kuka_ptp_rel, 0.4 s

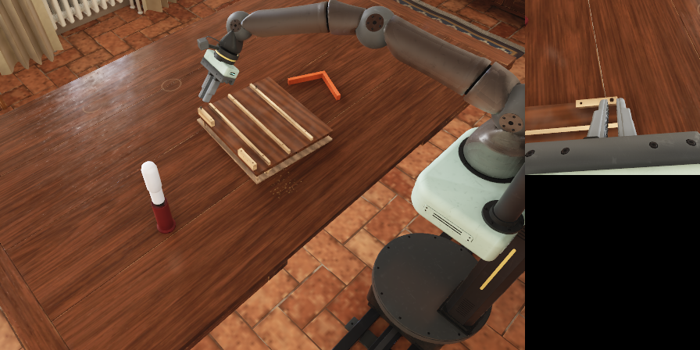R joints -6 76 46 40 -13 55 -64, 737 371 103, 7 59 -80, 99 -12 0, 11. Torso joints 488. Base. Camera -113 934 963, 47 -43 -77, -68 -73 0

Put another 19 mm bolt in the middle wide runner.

PTP_REL {A1 0.67, A2 -2.31, A3 0.11, A4 0.94, A5 0.40, A6 1.31, A7 0.78}
